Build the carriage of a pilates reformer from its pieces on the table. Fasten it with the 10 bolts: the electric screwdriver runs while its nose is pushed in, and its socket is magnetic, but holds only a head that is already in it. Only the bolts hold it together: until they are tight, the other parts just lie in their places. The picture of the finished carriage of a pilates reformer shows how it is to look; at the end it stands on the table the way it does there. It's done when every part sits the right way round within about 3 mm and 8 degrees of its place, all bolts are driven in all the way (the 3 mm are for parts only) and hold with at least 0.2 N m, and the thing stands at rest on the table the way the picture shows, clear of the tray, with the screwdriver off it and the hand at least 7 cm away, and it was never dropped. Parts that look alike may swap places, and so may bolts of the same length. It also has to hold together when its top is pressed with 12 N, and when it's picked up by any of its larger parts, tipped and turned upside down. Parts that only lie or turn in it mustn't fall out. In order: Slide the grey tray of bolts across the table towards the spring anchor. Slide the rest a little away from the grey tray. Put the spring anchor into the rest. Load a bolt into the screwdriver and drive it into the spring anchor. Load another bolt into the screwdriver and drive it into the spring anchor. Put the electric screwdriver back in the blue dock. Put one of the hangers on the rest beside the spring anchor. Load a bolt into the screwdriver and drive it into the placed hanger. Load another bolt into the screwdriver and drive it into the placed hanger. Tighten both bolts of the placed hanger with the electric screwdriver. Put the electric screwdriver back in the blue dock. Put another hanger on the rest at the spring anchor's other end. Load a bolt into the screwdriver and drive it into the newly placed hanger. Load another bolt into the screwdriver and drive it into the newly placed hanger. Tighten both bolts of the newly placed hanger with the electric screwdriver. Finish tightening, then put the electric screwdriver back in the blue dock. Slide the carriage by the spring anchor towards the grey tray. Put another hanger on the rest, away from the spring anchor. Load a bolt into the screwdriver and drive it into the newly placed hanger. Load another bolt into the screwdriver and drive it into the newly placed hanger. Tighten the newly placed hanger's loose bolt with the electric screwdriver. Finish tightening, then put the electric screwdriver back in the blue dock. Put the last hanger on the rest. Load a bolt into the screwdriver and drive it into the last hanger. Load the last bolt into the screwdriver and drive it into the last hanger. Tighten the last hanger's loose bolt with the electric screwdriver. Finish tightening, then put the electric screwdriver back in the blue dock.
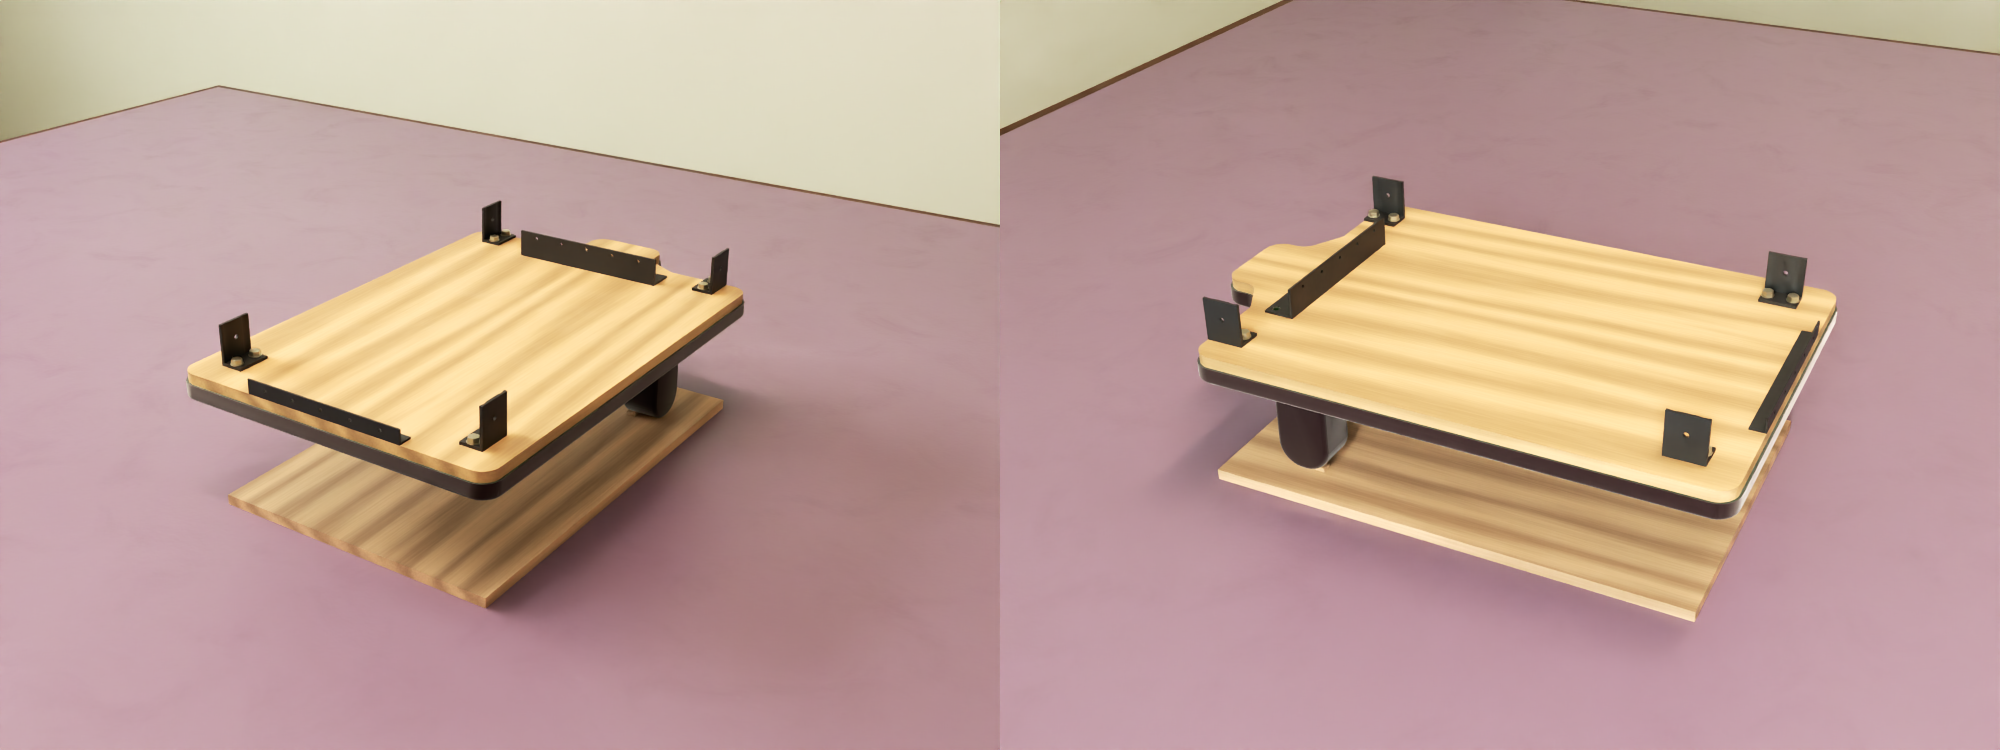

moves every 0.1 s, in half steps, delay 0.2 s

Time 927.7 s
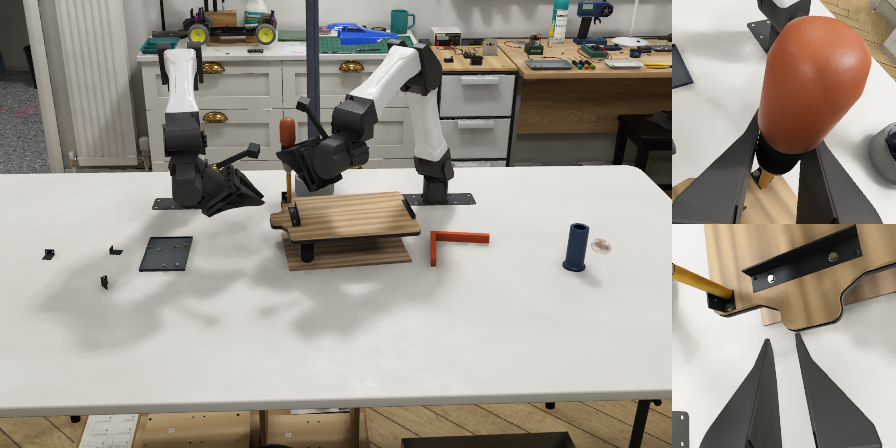C526 R457673639565570530515527405017 L467651660422538550553497585029

hold
hold
hold
hold
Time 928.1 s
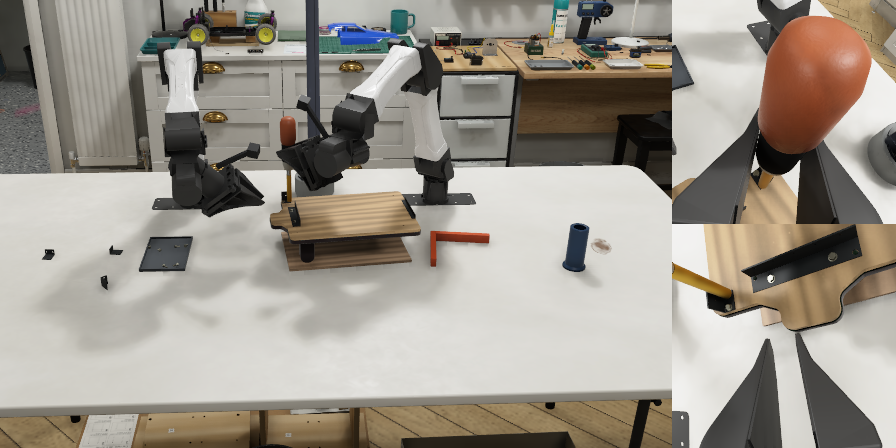C526 R457673639565570530515527405017 L467650660421537550553498585029

hold
hold
hold
hold
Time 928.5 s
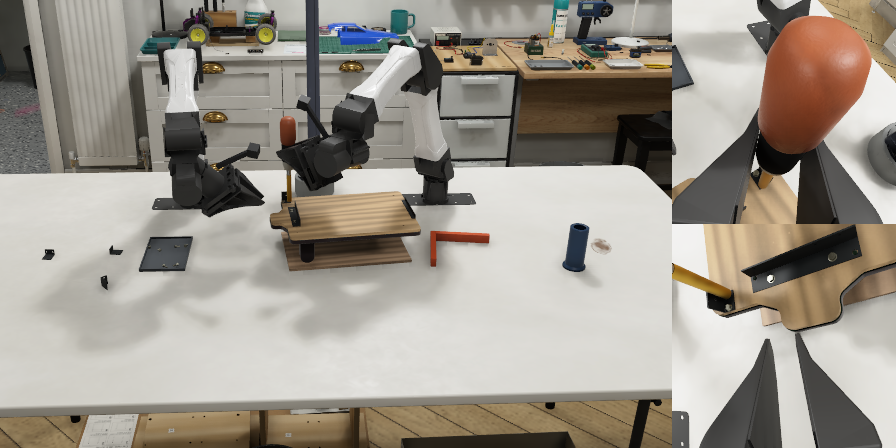C526 R457673639565570530515527405017 L467650660421537550553498585029

hold
hold
hold
hold
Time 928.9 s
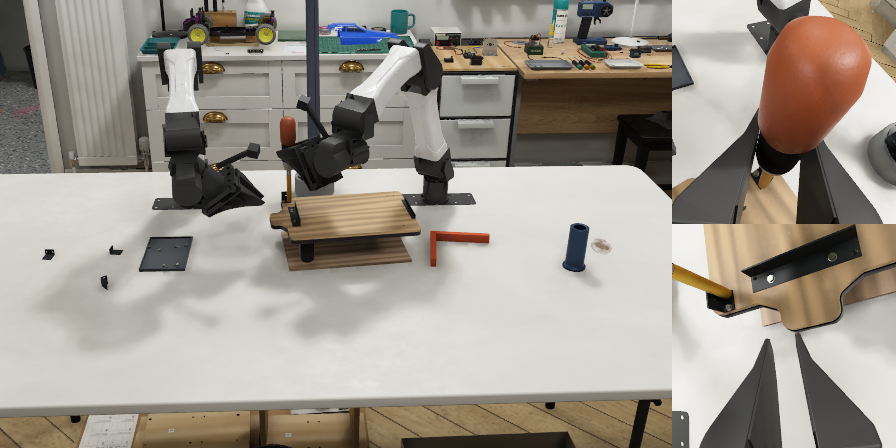C526 R457673639565570530515527405017 L467650660421537550553498585029

hold
L506458510494502513500
L501502502497500499500
L499550494500500484500
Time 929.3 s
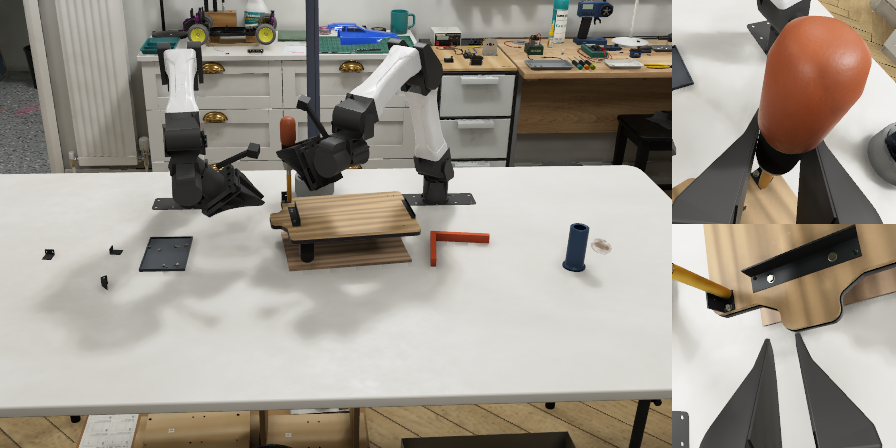C526 R457673639565570530515527405017 L467650660421537550553498585029

L499578491501498474500
L502596487501498467500
L502598487501498467500
L503582489502498471500
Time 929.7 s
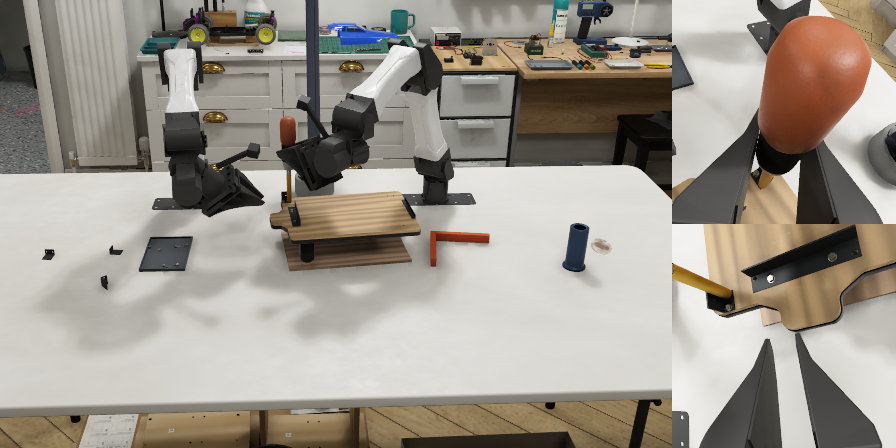C526 R457673639565570530515527405017 L467651660422537550553498585029

L502512499496500493500
L502448508494500513500
L503434512491502517500
L503436512491502517500
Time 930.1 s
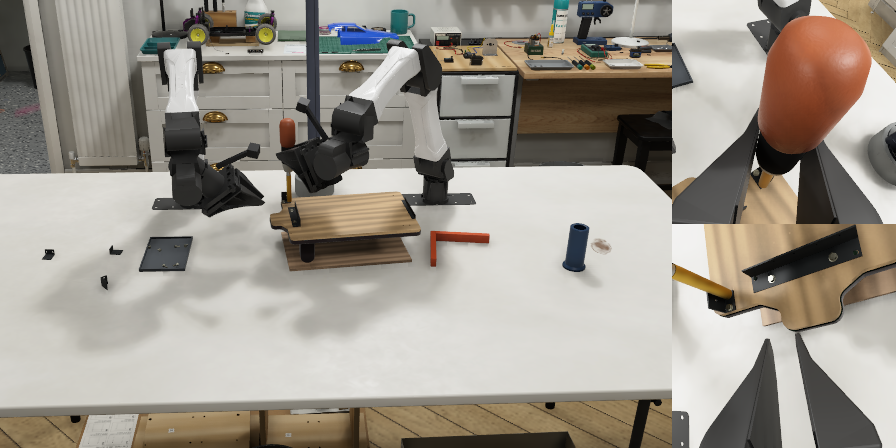C526 R457673639565570530515527405017 L467652660422537550553496585029

L503442512
hold
hold
hold
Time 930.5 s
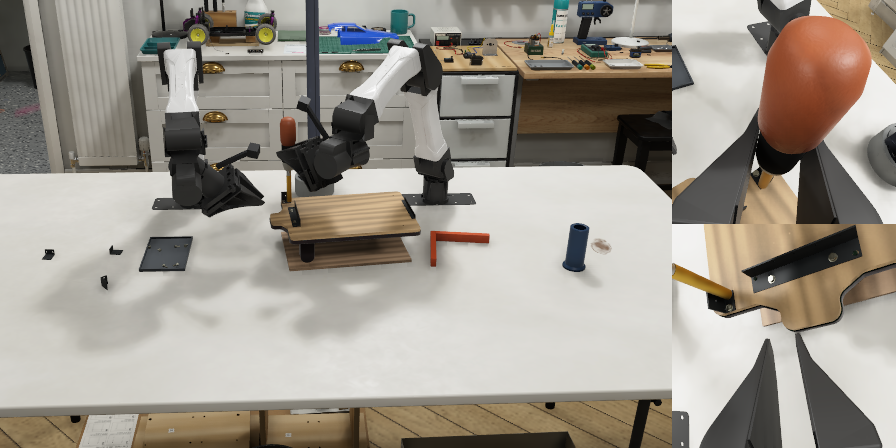C526 R457673639565570530515527405017 L467650660421536550553497585029

hold
hold
hold
hold
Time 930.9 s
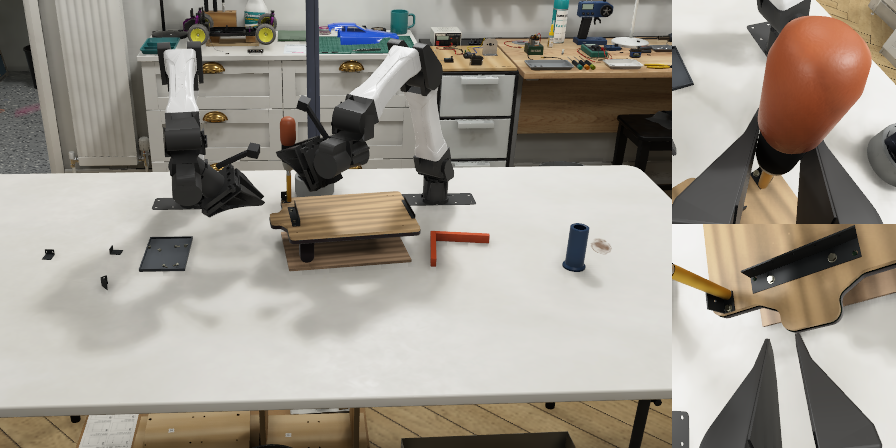C526 R457673639565570530515527405017 L467650660421536550553497585029

hold
hold
hold
hold
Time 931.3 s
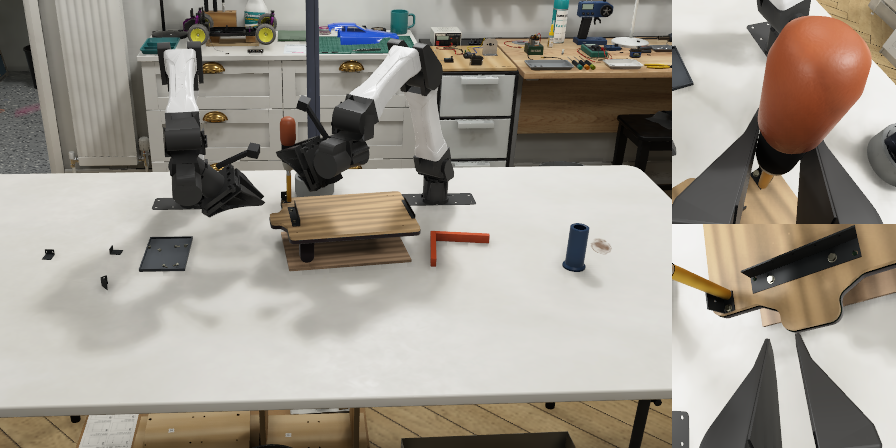C526 R457673639565570530515527405017 L467650660421536550553497585029

hold
hold
L503458510493500511500
L501504502496500498500
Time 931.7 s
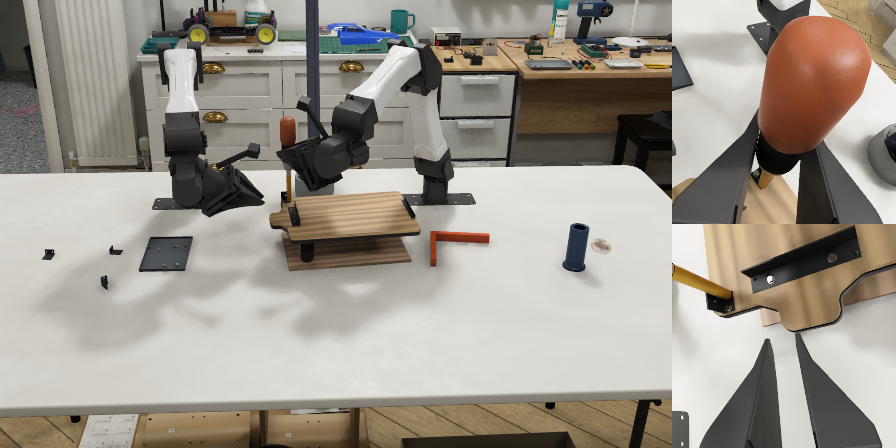C526 R457673639565570530515527405017 L467650660421536550553497585029

L500550496499498482500
L502578492500498472500
L504596491500498465500
L506598490500498465500
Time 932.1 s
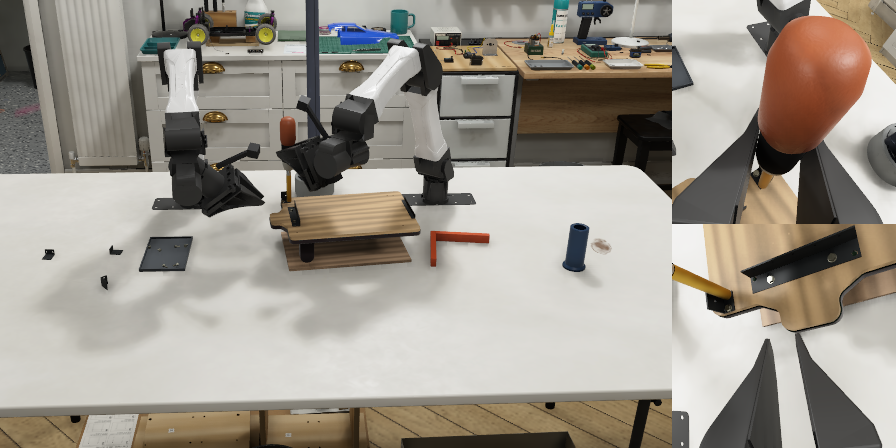C526 R457673639565570530515527405017 L467651660422537550553497585029

L505578492499498470500
L505506501496500493500
L505444509492500514500
L506432510491500517500
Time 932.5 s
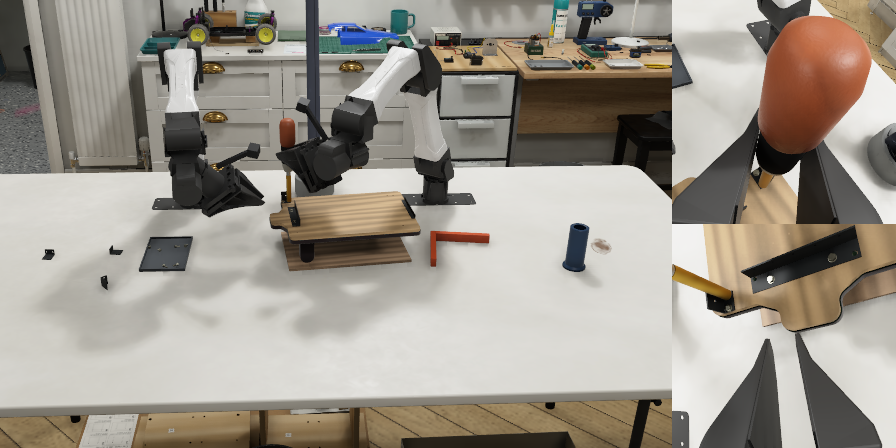C526 R457673639565570530515527405017 L467652660422537550553496585029

L506436510
L506440510490502515500
hold
hold
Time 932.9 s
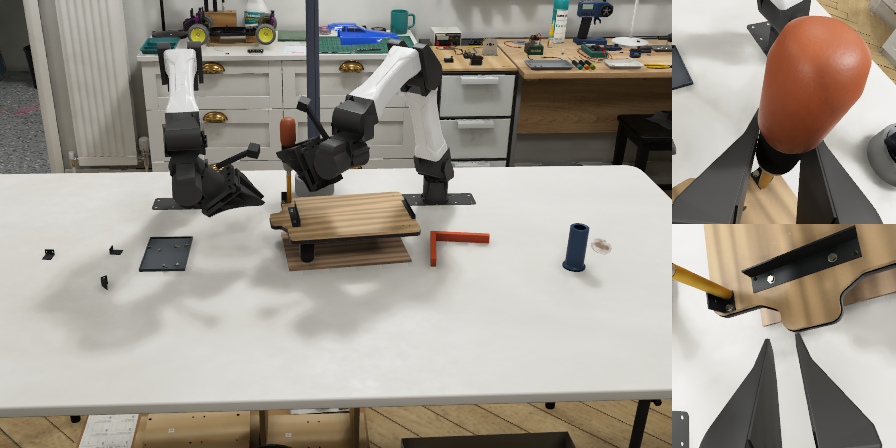C526 R457673639565570530515527405017 L467650660421536550553497585029

hold
hold
hold
hold
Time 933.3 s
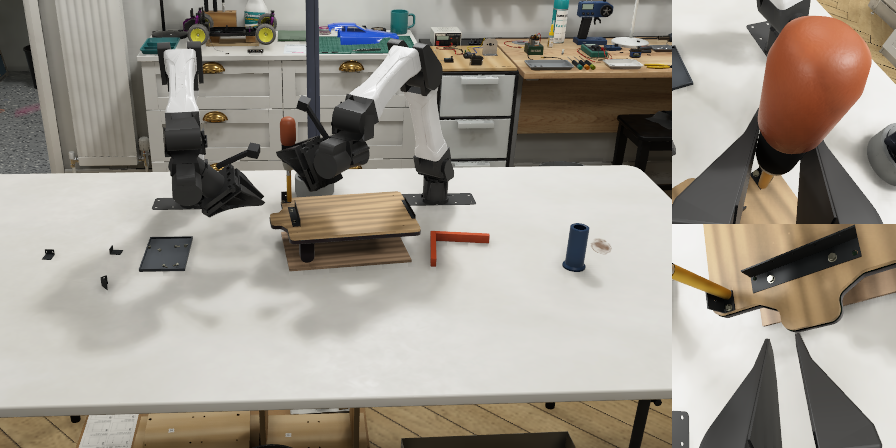C526 R457673639565570530515527405017 L467650660421536550553497585029

hold
hold
hold
hold
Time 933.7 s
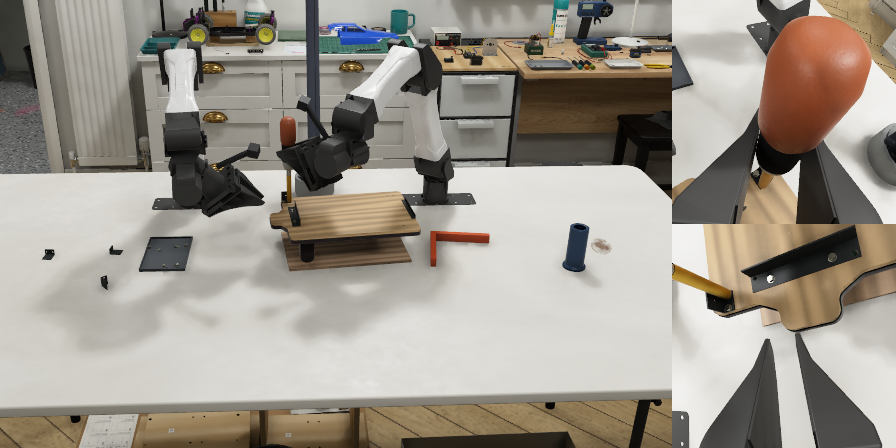C526 R457673639565570530515527405017 L467650660421536550553497585029

hold
hold
hold
hold
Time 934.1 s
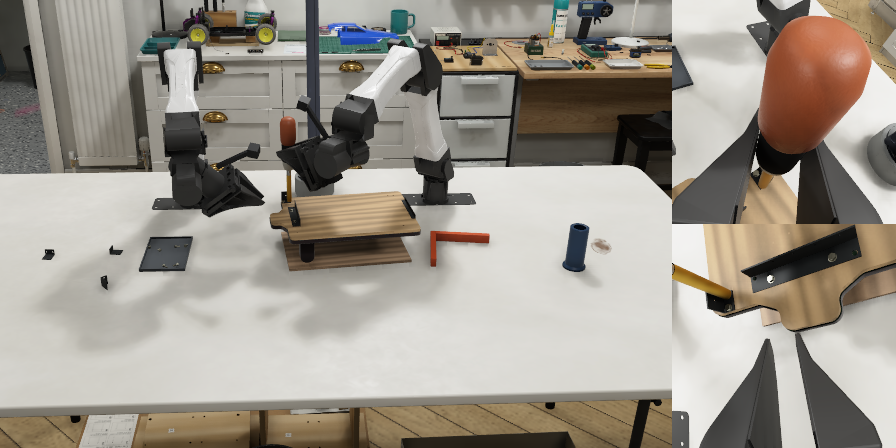C526 R457673639565570530515527405017 L467650660421536550553497585029

L503476505496500505500
L502526496498500489500
L503564493500498477500
L507592491501498467500
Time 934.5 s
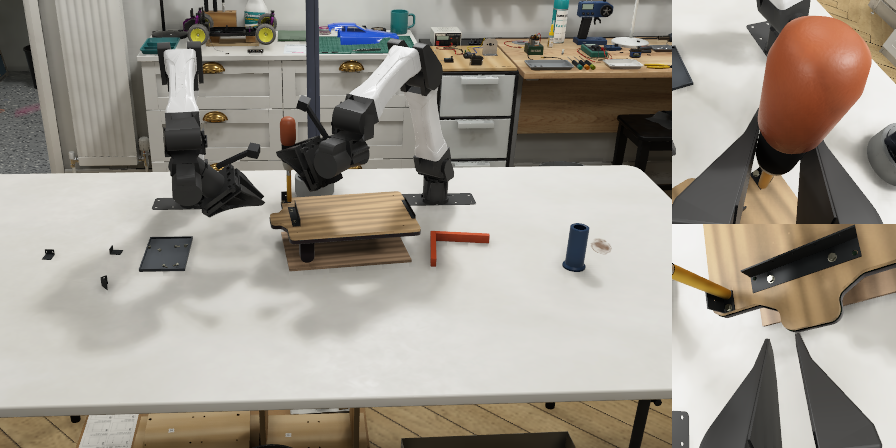C526 R457673639565570530515527405017 L467650660421537550553497585029

L507600491499498463500
L507598491
L507546496498500480500
L508468505494500506500
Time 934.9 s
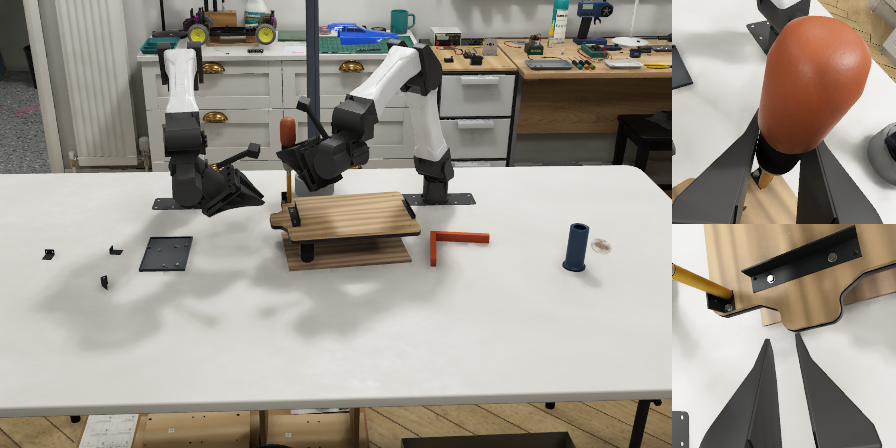C526 R457673639565570530515527405017 L467652660422538550553496585029

L508436509491502517500
L507432512491502520500
hold
hold
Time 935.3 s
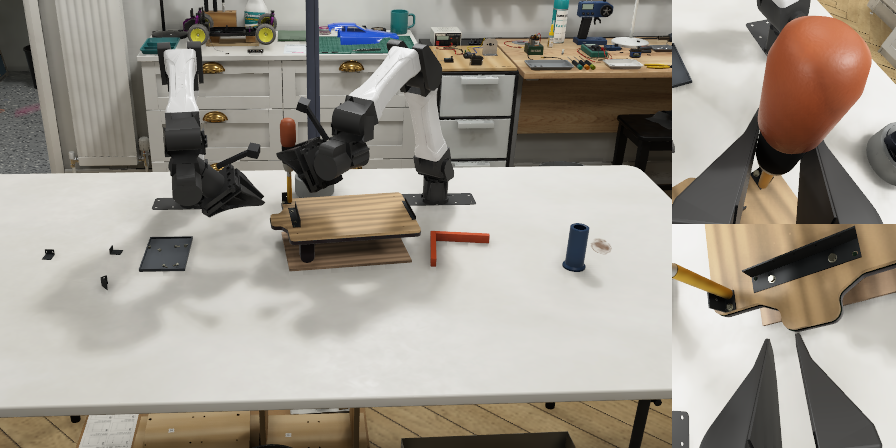C526 R457673639565570530515527405017 L467651660422537550553496585029

hold
hold
hold
hold
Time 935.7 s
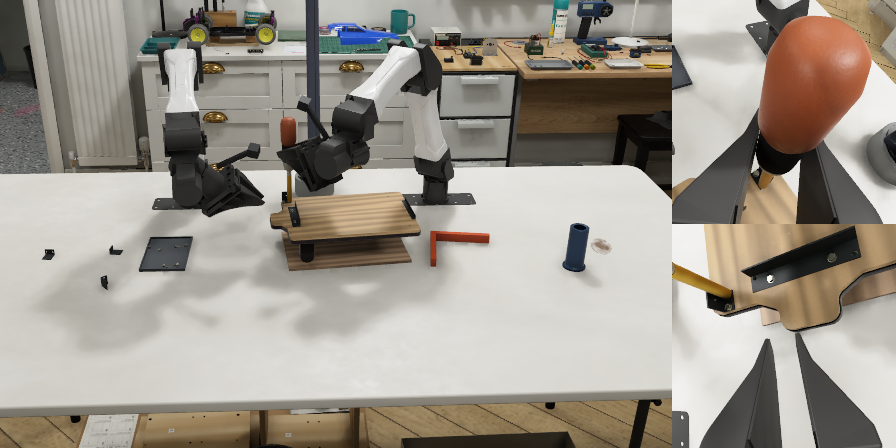C526 R457673639565570530515527405017 L467650660421536550553498585029

hold
hold
hold
hold
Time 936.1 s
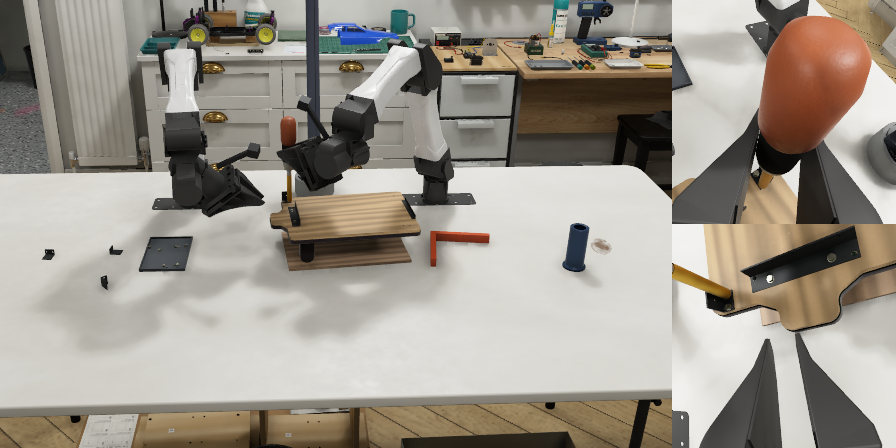C526 R457673639565570530515527405017 L467650660421536550553498585029

hold
hold
hold
hold
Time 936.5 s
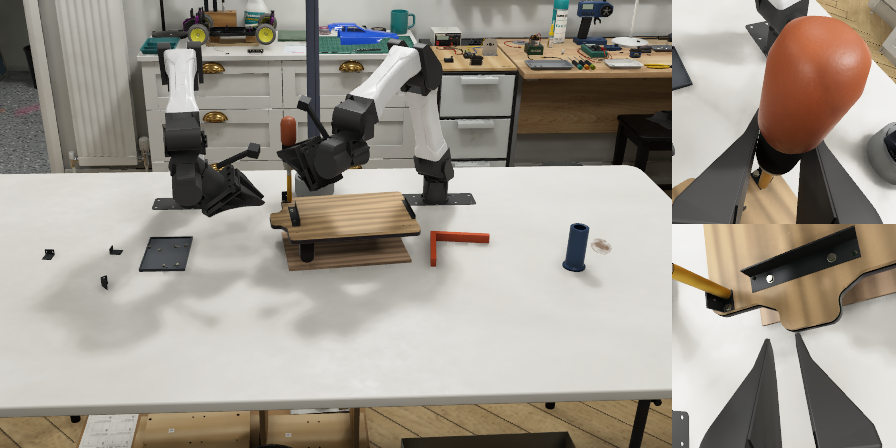C526 R457673639565570530515527405017 L467650660421536550553498585029

hold
L504466507495500508500
L502512499499500494500
L500556493499498479500
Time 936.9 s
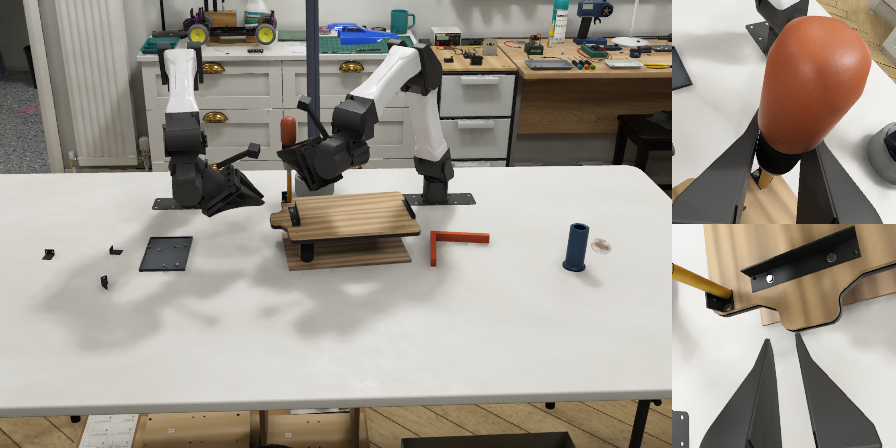C526 R457673639565570530515527405017 L467650660421536550553498585029

L502586492500498469500
L505604492501498462500
L505604492
L504570495498498473500
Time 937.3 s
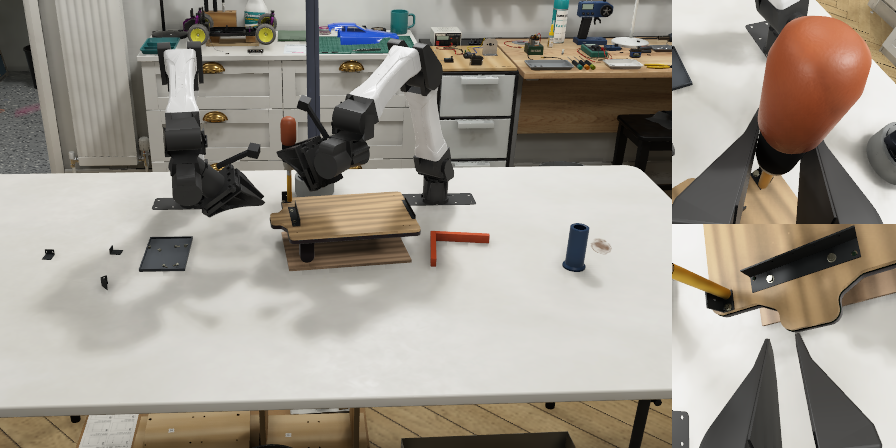C526 R457673639565570530515527405017 L467651660422537550553497585029

L504492502495498499500
L505442509493500516500
L506434510491500520500
L504438511
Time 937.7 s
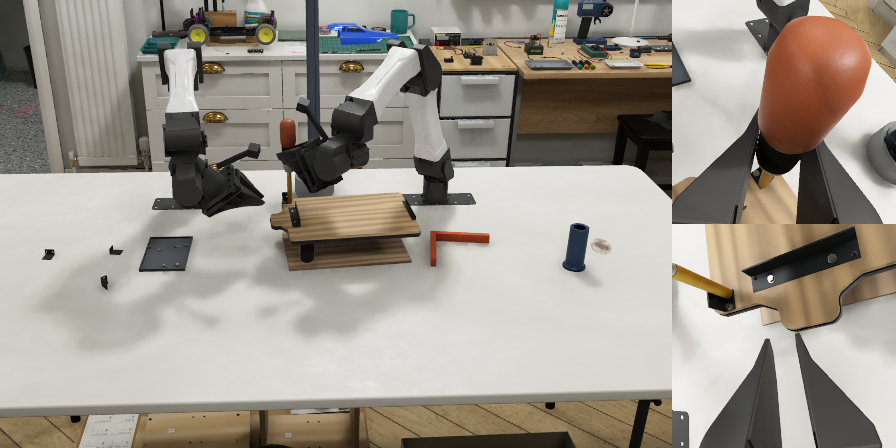C526 R457673639565570530515527405017 L467652660422538550553496585029

hold
hold
hold
hold
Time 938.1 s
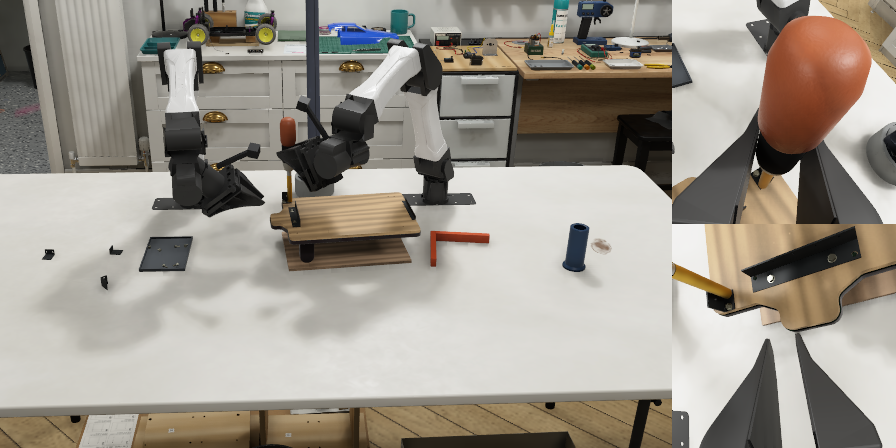C526 R457673639565570530515527405017 L467650660422537550553497585029

hold
hold
hold
hold
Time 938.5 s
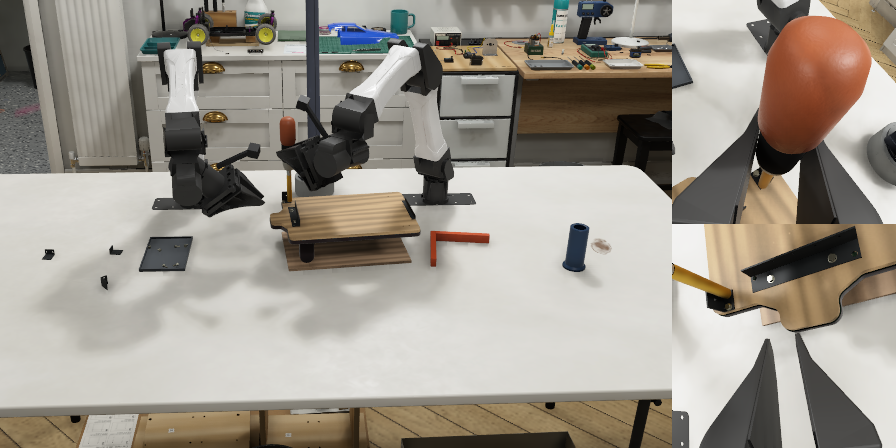C526 R457673639565570530515527405017 L467650660422537550553497585029

L506448510
hold
hold
hold
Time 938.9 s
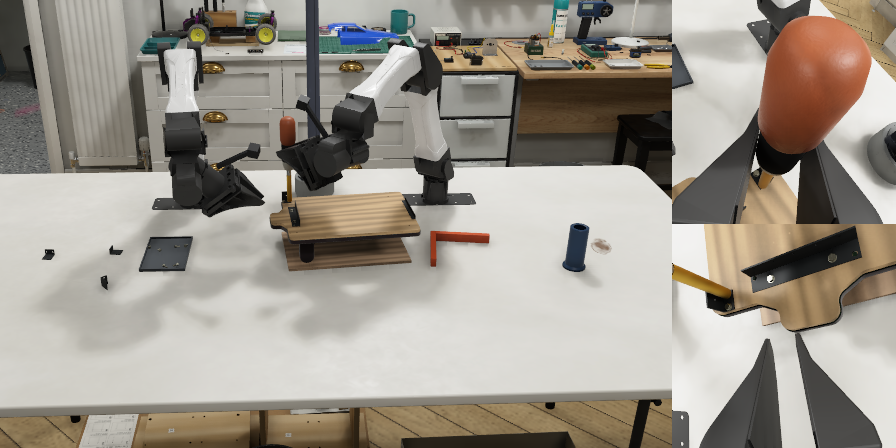C526 R457673639565570530515527405017 L467650660422537550553498585029

hold
L506456510494502513500
L504500502498500501500
L502550496501500486500
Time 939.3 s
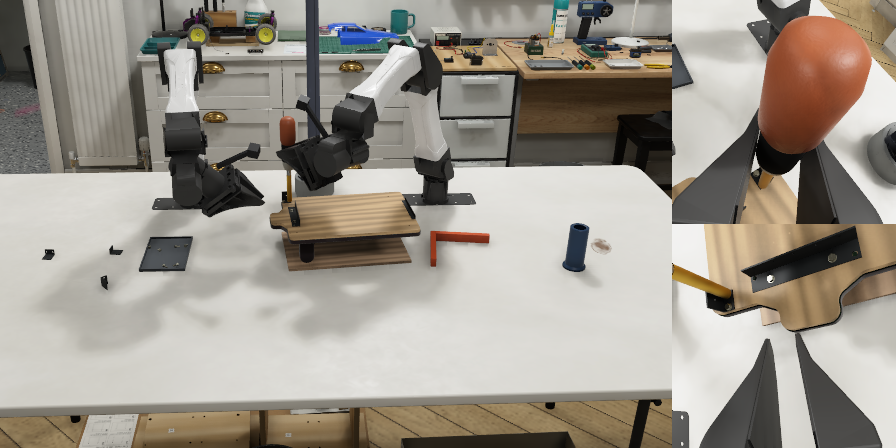C526 R457673639565570530515527405017 L467650660422537550553498585029

L503584493503498473500
L507608491502498464500
L507610491501498462500
L508592493499498468500
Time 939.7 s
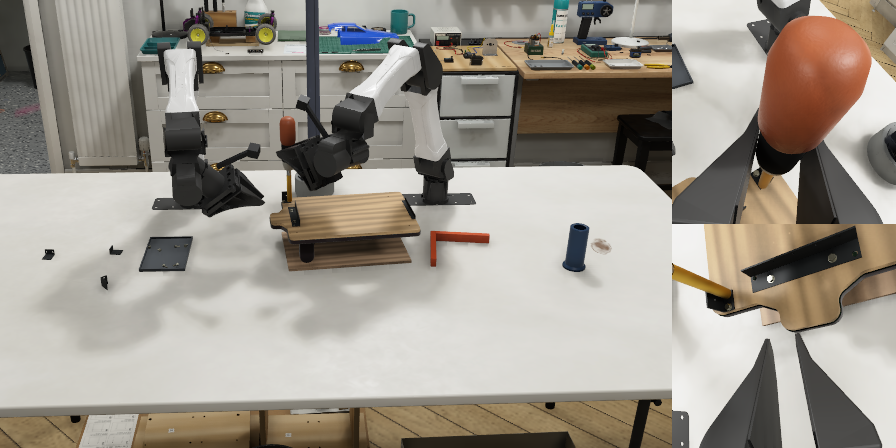C526 R457673639565570530515527405017 L467651660422538550553497585029

L505516501498500492500
L503446510493502516500
L503428512492502521500
L504430511
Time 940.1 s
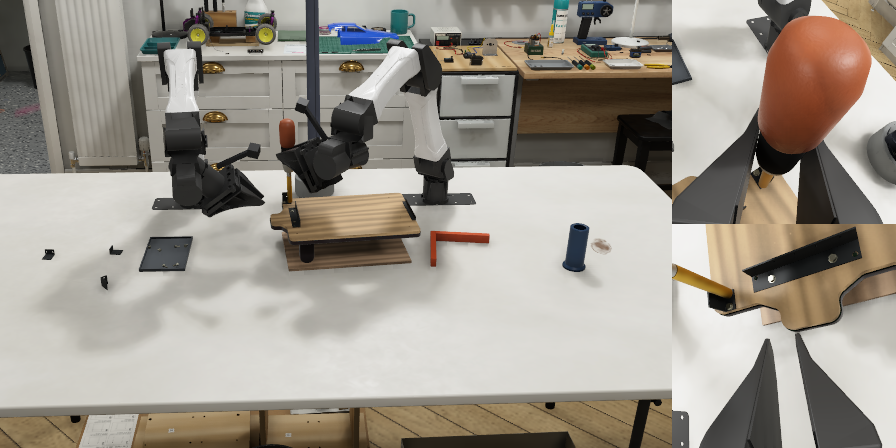C526 R457673639565570530515527405017 L467652660423539550553495585029

hold
hold
hold
L503442510
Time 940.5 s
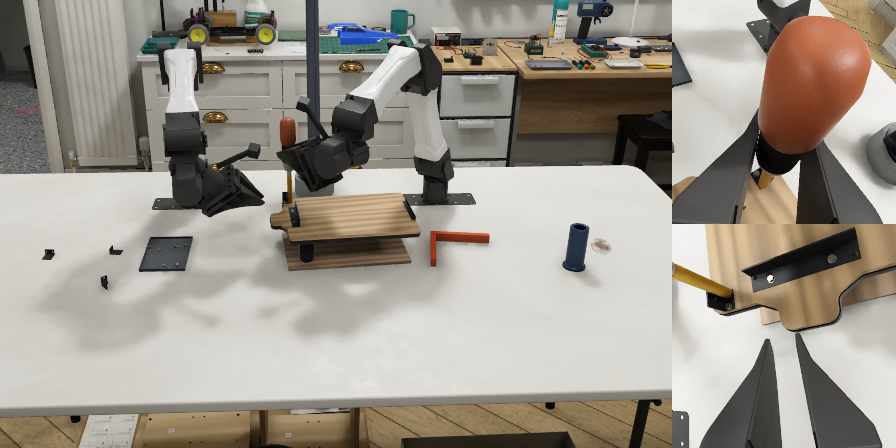C526 R457673639565570530515527405017 L467650660422537550553497585029

hold
hold
hold
hold
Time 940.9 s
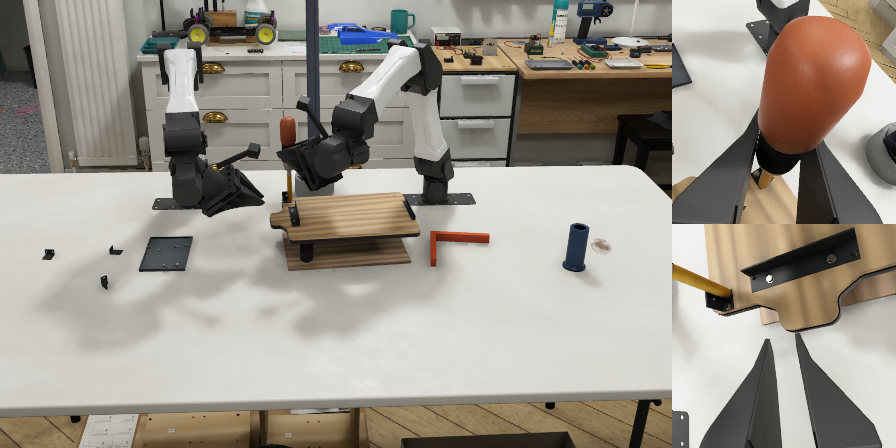C526 R457673639565570530515527405017 L467650660422537550553497585029

hold
hold
hold
hold
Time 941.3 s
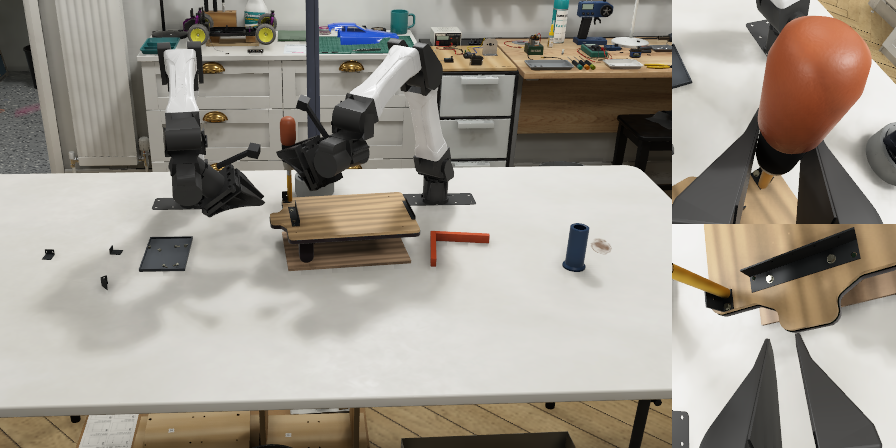C526 R457673639565570530515527405017 L467650660422537550553497585029

hold
hold
L502456508494500513500
L500502500497500499500
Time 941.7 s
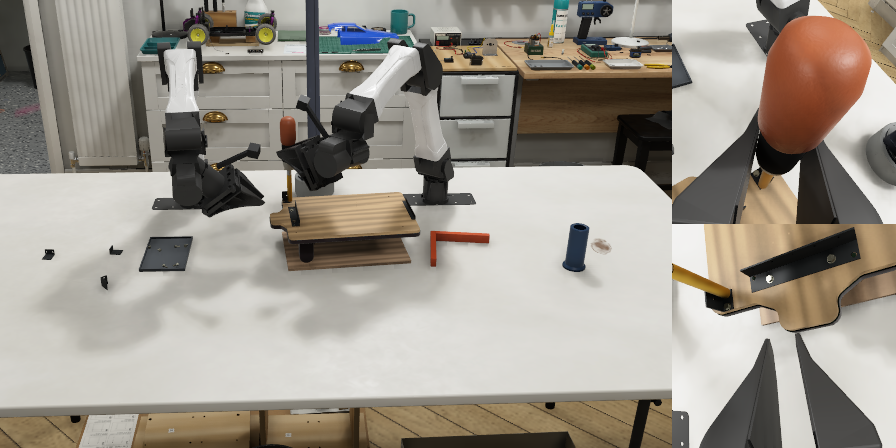C526 R457673639565570530515527405017 L467650660422537550553497585029

L499550494500500484500
L502586492500498472500
L505610492501498462500
L507612491500498461500
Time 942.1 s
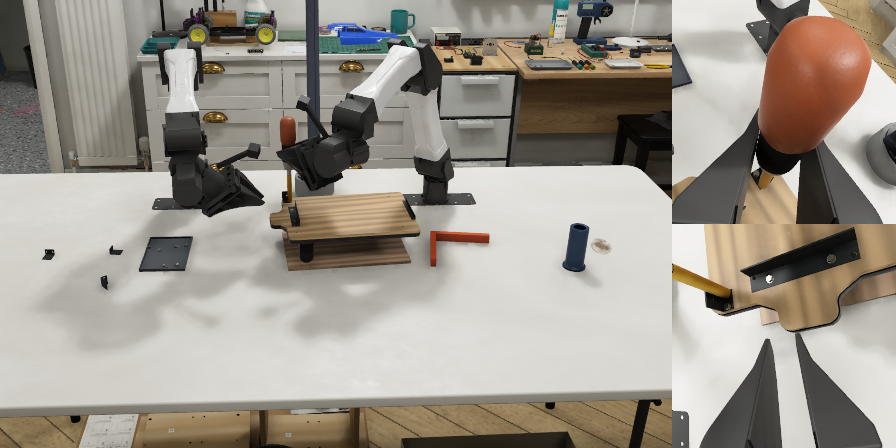C526 R457673639565570530515527405017 L467651660422537550553497585029

L506590494498498469500
L503512501494500494500
L501446506491500517500
L501432509492502521500
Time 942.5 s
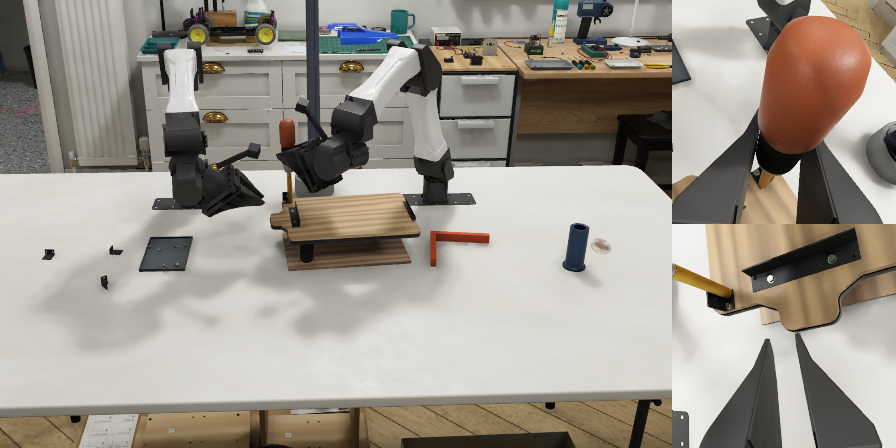C526 R457673639565570530515527405017 L467653660423539550553495585029

L502434511491502520500
L501440509491502520500
hold
hold
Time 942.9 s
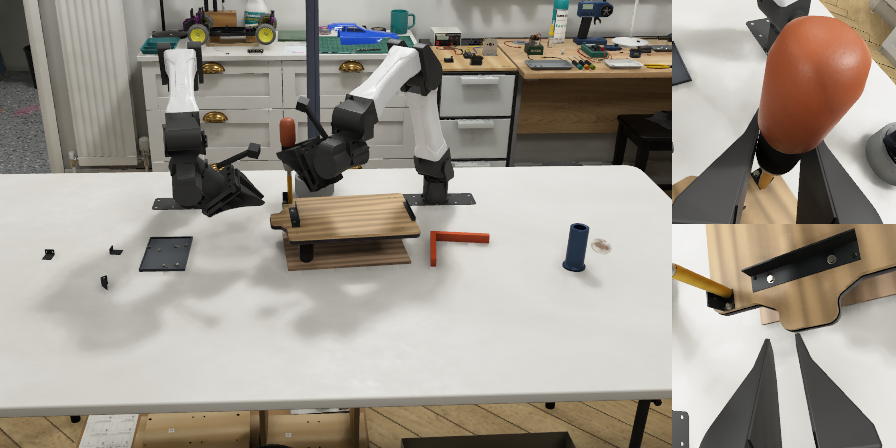C526 R457673639565570530515527405017 L467651660422537550553496585029

hold
L502446508
hold
hold
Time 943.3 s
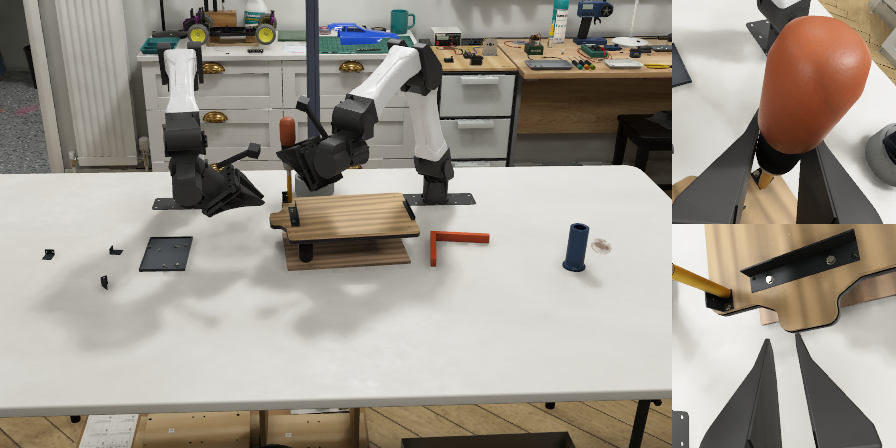C526 R457673639565570530515527405017 L467650660422537550553496585029

hold
hold
hold
hold
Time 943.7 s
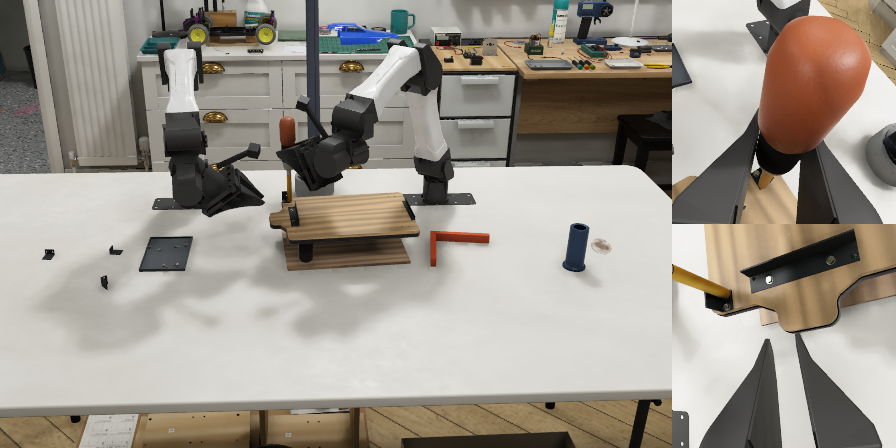C526 R457673639565570530515527405017 L467650660422537550553496585029

hold
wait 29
R498508501506500506503
R507506491504502500500 L502452511490502515500
R520500479502504492496 L499458514491502512500
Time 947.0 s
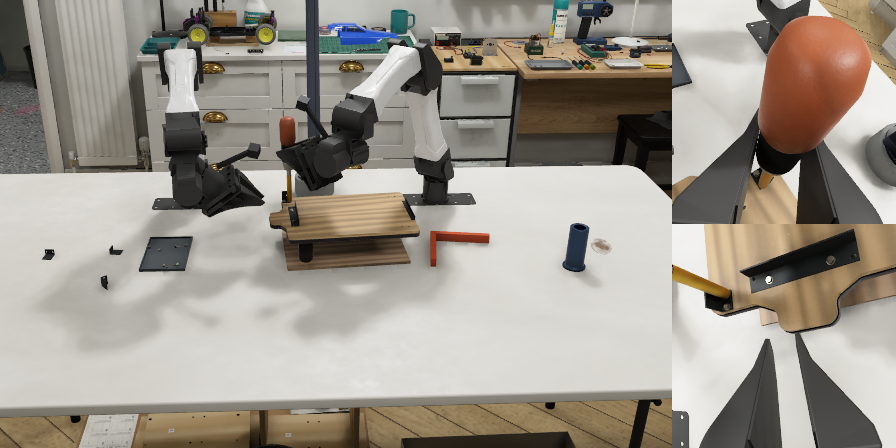C526 R457673639565570530515527405017 L467650660422537550553497585029

R541502459504506484500 L499460517
R564504439505508476496 L500460519488500512500
R587508418506510466496 L502462520487500513500
R602514409509512460496 L505462516
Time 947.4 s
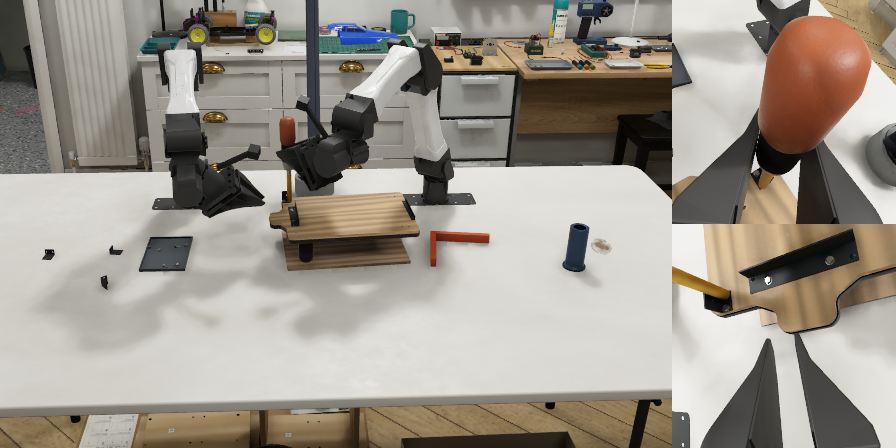C526 R459674637566568531515529405014 L467650661422537550553497585029

R601518412512512458497 L504462511489500513500
R590520421514512461497
R570518438514510469500
R548516455513508478500
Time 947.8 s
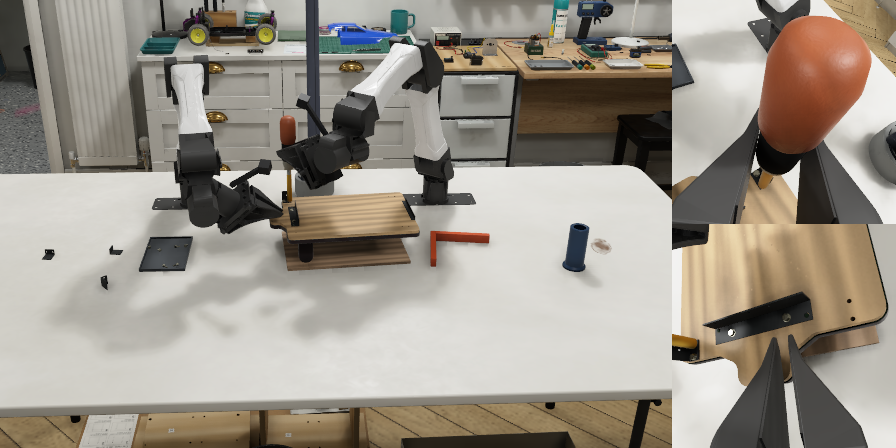C526 R470677629575559532516531406008 L467650661422538549553499585029

R531512470510506485500
R524514479 L503460510494502513500
R520522483504502495500 L504458511
R517532485503500501500 L505456513493502516500
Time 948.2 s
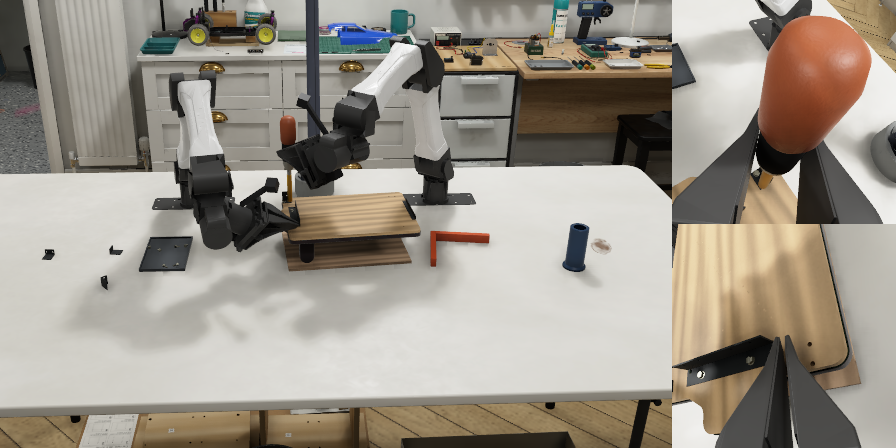C526 R476679623582548533516536408004 L467650661422539548552500585029

R516538488500498504500 L506446515491502517500
R513544490500498507500 L511434519488502519500
R513546490 L514420524484502521500
R511544491499498510500 L517406529479502524500
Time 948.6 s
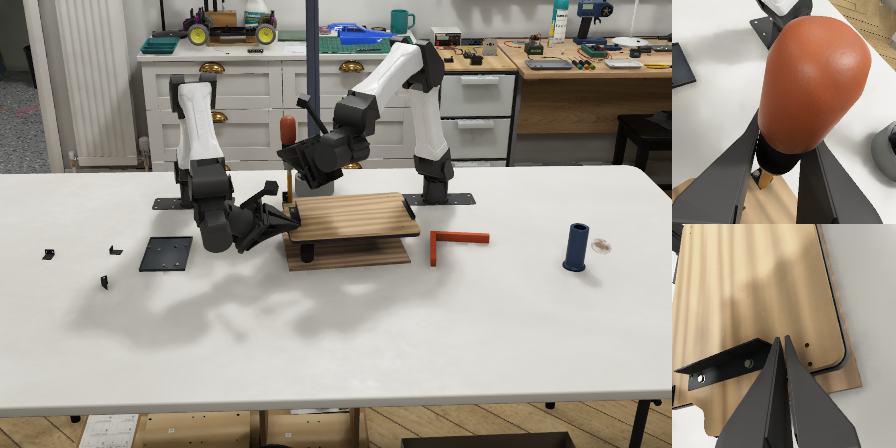C526 R477679623582546533515538409004 L467650661421539548552500585029

R513526490496498505500 L518398531480502526500
R514496489493498500500 L519398533481504527500
R512476486488500495500 L517394529
R510464485484500496500
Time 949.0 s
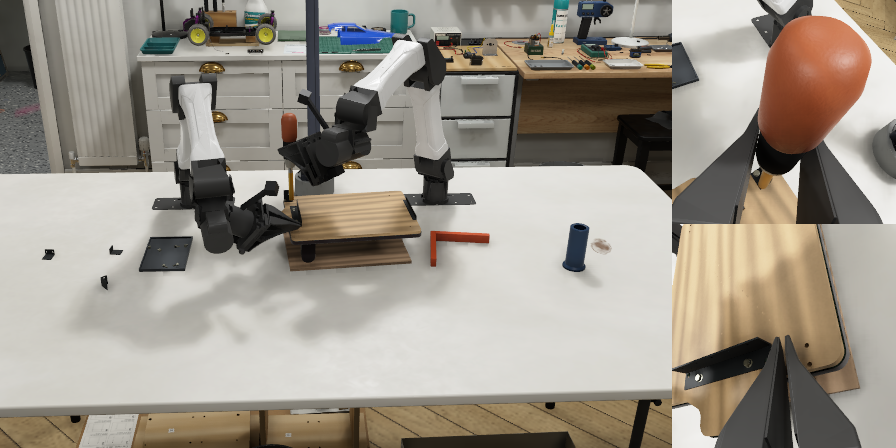C526 R477679622583546533516537409004 L468649662421542546551503586029

R506462487484500496500
L513396530
hold
hold
